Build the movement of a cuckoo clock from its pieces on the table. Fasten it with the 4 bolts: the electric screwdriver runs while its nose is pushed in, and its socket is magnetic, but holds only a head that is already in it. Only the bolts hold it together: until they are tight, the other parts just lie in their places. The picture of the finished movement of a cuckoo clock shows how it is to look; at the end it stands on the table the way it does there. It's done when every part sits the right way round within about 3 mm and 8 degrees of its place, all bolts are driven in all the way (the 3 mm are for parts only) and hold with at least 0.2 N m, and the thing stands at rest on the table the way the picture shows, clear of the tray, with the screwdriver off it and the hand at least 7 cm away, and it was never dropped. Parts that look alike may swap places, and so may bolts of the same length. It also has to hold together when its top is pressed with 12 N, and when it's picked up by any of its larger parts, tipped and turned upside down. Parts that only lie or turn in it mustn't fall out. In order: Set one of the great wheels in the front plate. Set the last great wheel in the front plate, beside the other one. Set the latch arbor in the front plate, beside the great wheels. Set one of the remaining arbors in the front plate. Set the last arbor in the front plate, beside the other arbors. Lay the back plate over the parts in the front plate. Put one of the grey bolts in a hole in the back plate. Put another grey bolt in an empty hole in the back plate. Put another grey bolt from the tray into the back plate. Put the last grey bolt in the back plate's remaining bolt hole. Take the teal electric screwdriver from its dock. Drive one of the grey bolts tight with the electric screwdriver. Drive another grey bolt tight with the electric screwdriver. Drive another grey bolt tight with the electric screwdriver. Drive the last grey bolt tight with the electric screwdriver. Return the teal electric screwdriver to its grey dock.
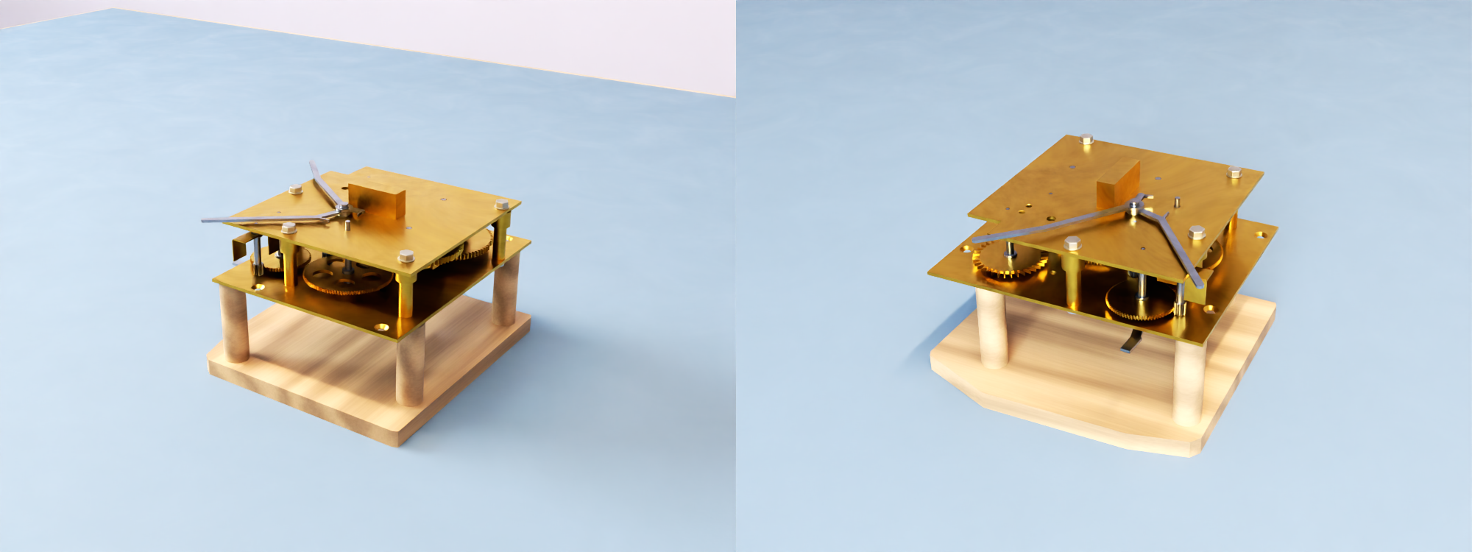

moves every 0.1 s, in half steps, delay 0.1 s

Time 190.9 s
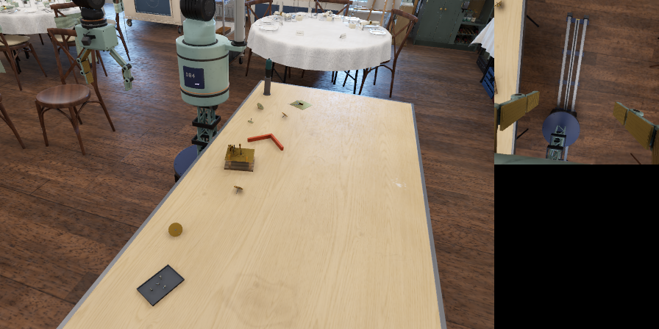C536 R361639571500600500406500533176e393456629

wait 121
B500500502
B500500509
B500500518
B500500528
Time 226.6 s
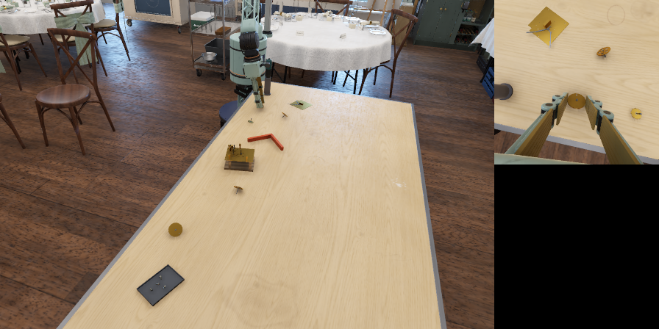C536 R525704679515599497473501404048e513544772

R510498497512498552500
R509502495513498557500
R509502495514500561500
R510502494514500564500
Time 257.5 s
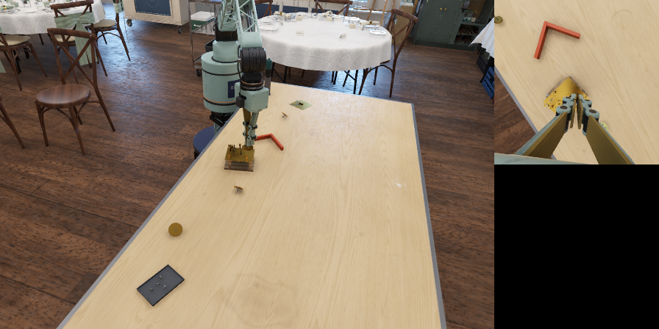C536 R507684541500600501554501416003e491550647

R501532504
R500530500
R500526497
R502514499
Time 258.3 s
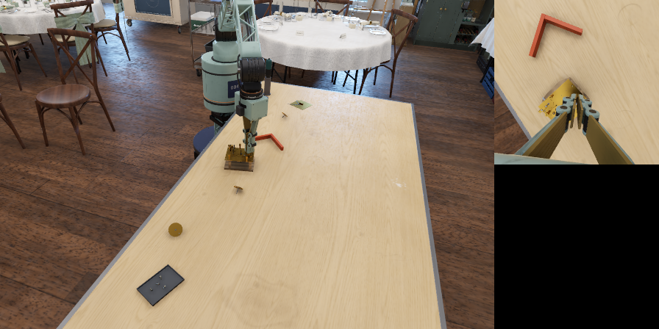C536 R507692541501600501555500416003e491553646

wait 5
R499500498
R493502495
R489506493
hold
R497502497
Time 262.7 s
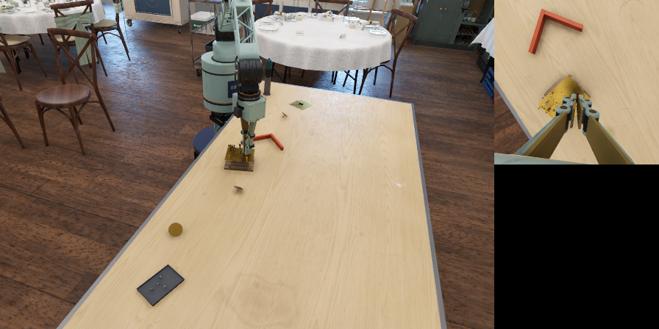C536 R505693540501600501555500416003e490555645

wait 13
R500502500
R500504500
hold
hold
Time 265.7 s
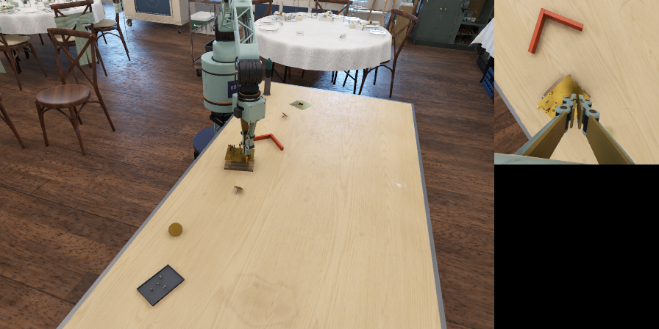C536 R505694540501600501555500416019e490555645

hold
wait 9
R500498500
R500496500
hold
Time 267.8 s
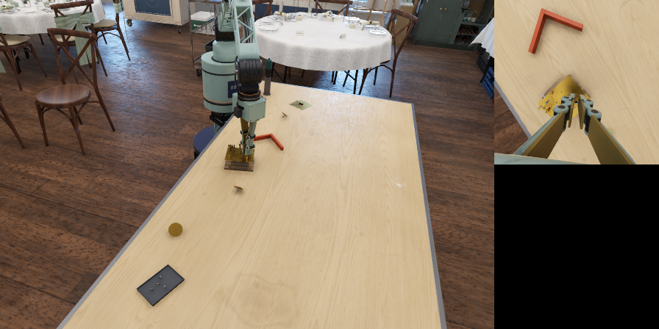C536 R505692540500600500555500416011e492552646

R536470522490500519496
R532484520490500519500
R519494510
R504498505500500503507
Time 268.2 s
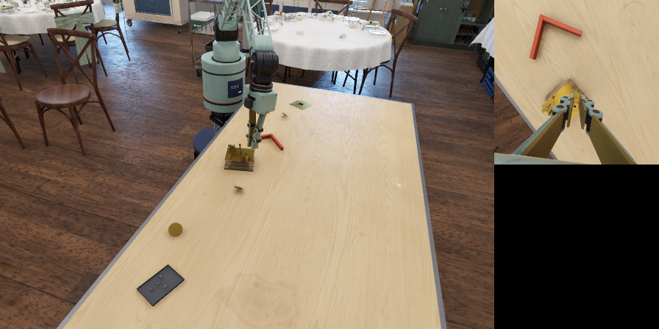C536 R512687544489599492555500417011e500545653

hold
hold
hold
R499502498500500500500
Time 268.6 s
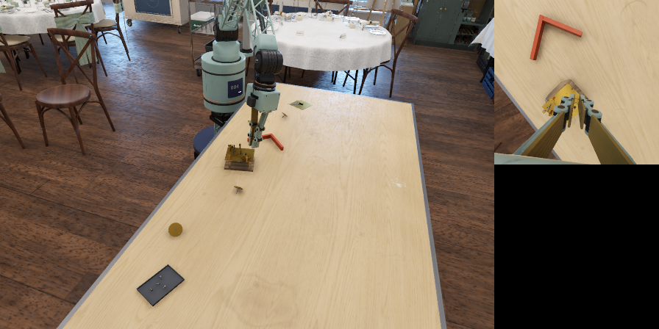C536 R512687544488599493555500417011e500545652

hold
R500500500
hold
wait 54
R500496500500500500540
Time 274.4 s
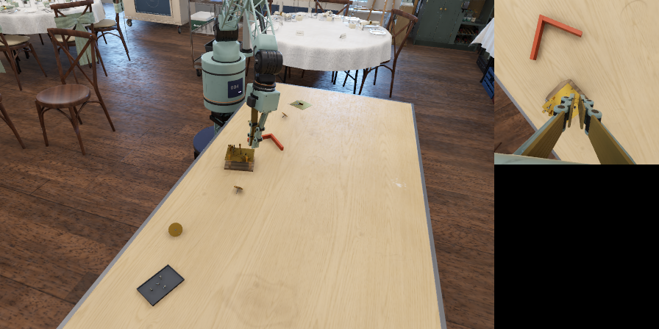C536 R512687544488599493555500417011e500545652

R500484500500500500540
R500470500500500500540
R500464500500500500540
R500468500500500500528
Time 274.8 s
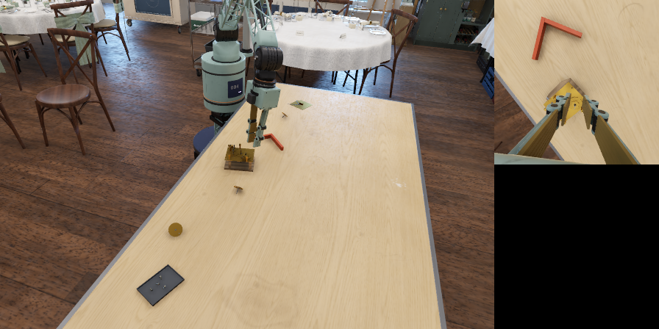C536 R512682544488599492555500417047e500543654

R500482500
hold
hold
hold
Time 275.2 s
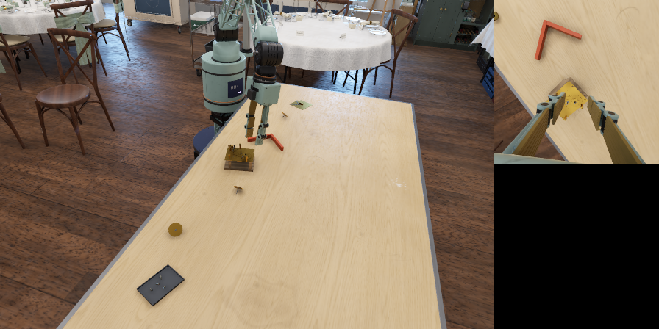C536 R512680544488599492555500417060e500542655

hold
B501498500
B505492500
R499500498 B510484500
B515476500
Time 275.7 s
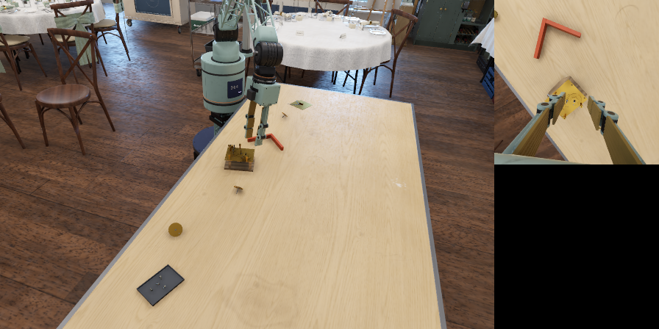C536 R511679541488599492555500417060e498541651

B520468500
B525461500
B529455501
B531450501
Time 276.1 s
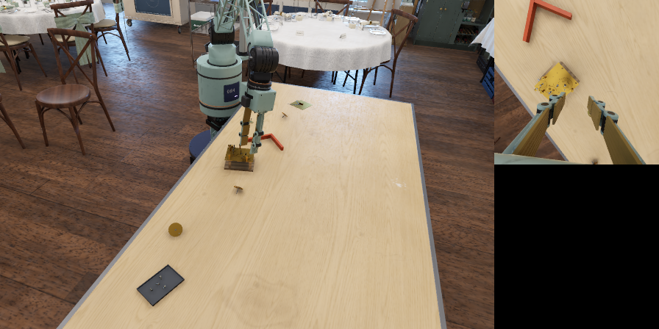C536 R505680522488599492555500417060e492542633

B533446500
B535444500
B536443500
B536442501
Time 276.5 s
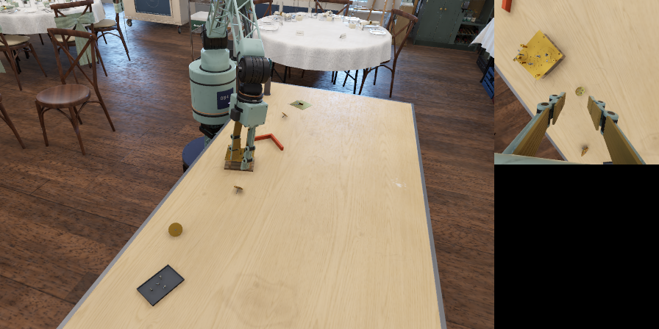C536 R495680495488599492555500417060e482542606

B535444501
B534447500
B531450500
B528455500
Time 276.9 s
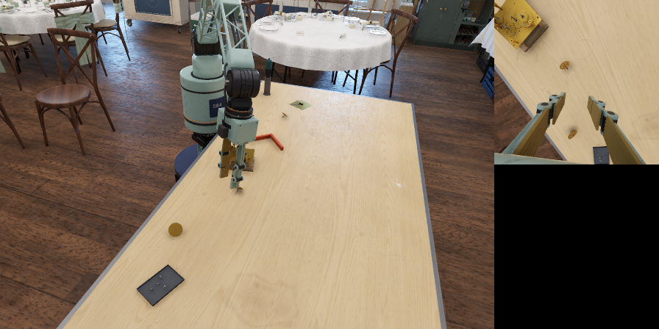C536 R486680469488599493555500417060e473542579

B525461500
B520468500
B515475501
B510483501
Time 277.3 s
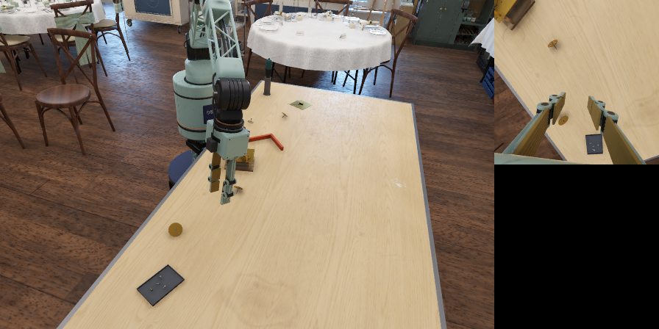C536 R480680453489599493555500417060e468542563

B505491500
hold
hold
hold
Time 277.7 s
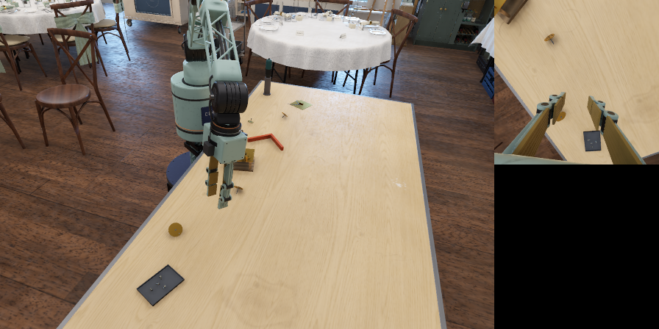C536 R480680451489599493555500417060e467542561

hold
hold
hold
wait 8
R492502496499506498500
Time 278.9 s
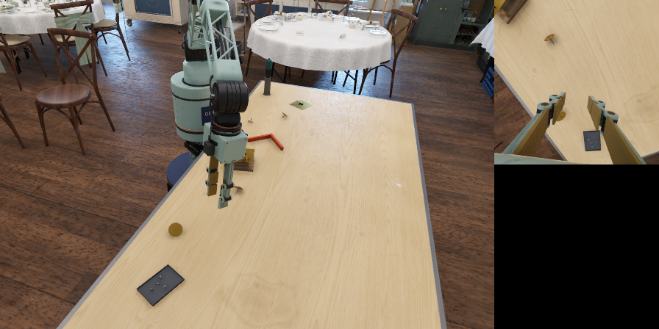C536 R480680451488599492555500417060e467542561

R477508491497520497500
R466512487498534494500
R463512484496544493500
R462510482496552493500
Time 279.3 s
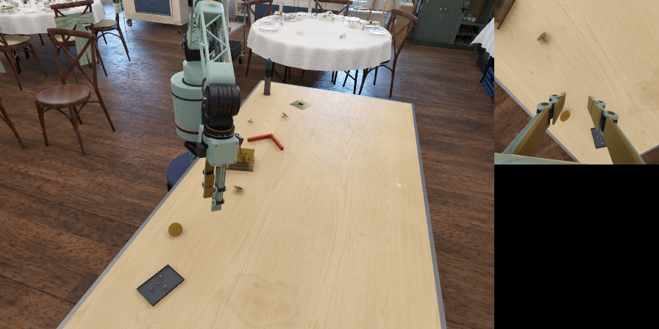C536 R473682448490599493534497406060e462544559

R462510482496556493500
R465514483495558491500
R466512487495558491500
R466510487496558493500
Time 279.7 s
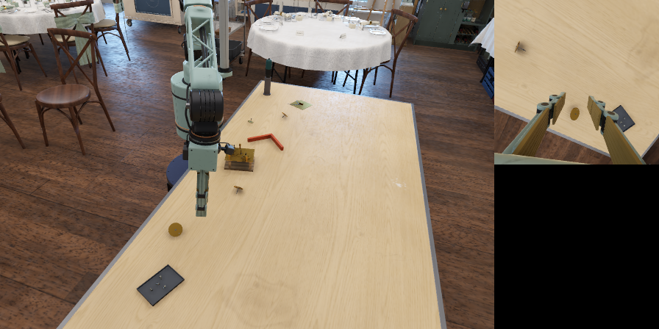C536 R465684445494600494491493401060e457547556

R469508484498558491500
R467510483498558491500
R464510485499560493500
R466512484499560493500
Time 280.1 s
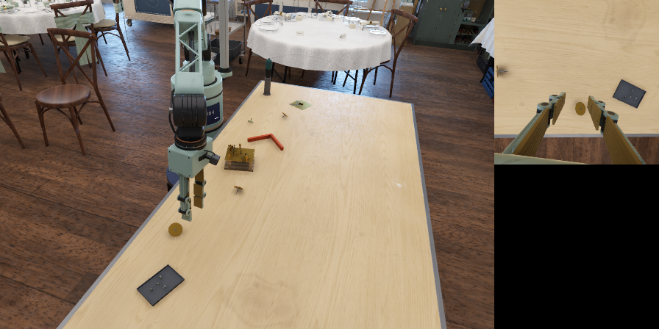C536 R457686442497600495447494415060e451551553

R465512483499558493500
R465512483499556493500
R465512483499552493500
R463514484501548494500
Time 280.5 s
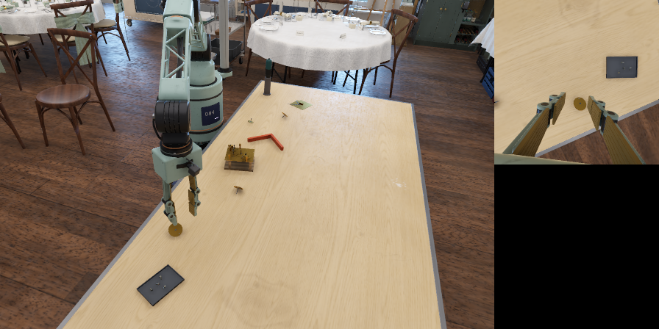C536 R449689438500600495416497446060e445555550

R463512484501540494500
R471510487500528497500
hold
R497502500498502501500
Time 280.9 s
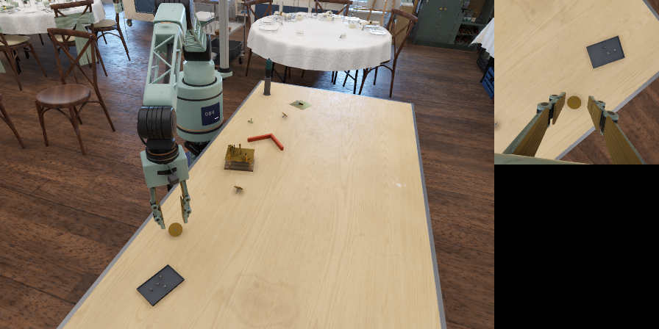C536 R443691436502600496406500465060e441559547

R500498500498500501500
R500500500
hold
hold
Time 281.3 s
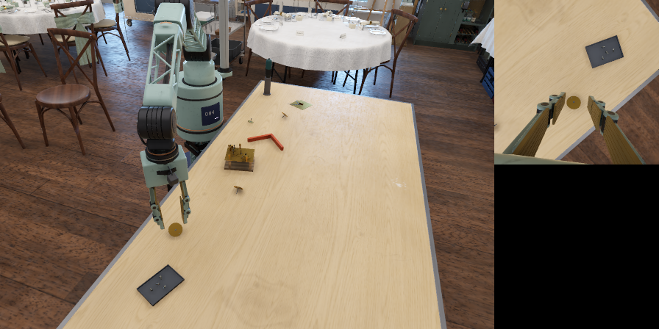C536 R443691436501600495406500465060e441559548

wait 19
R500502500500500500503
R501518507500500500503
R500536513500498500503
R500552516500498500497
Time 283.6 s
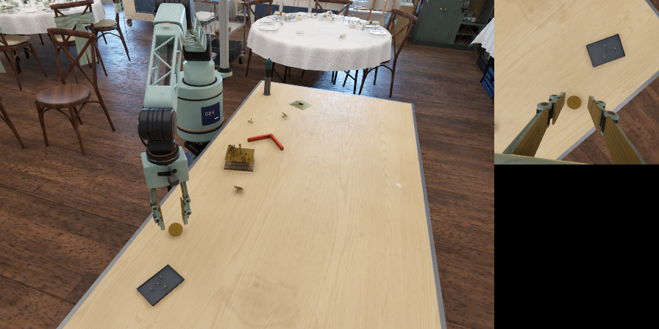C536 R443695437501600495406500465063e441559547

R500558518500498500500
R499552511
R500538503
R500520500
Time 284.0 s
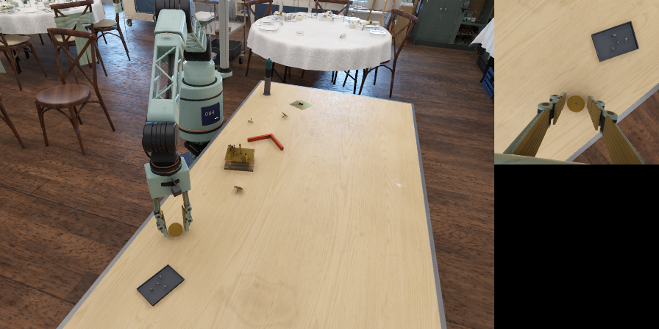C536 R443706439501600496407500464058e441563546

hold
hold
hold
hold
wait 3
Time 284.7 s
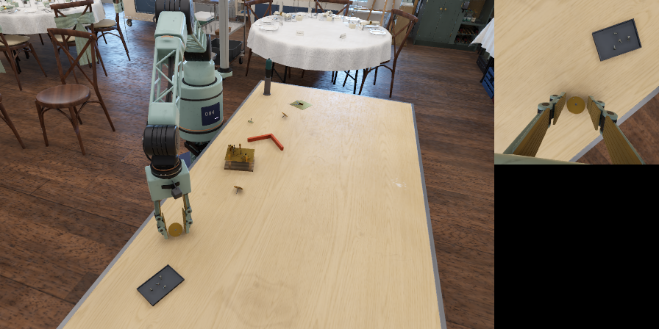C536 R443707440501600495407500464058e441563546

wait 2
R500500500500500500460
R500500500500500500460
R500500500500500500460
R500500500500500500460
R500500500500500500490
R500500500500500500490
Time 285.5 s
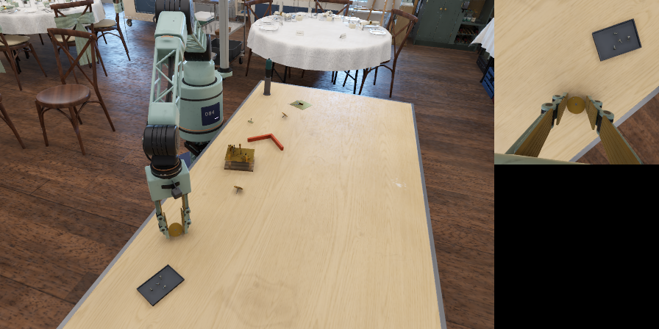C536 R443707440501600495407500464047e441563546

R500500500500500500490
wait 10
R500498500
R500480500
R501460502
R501450502
R500456500
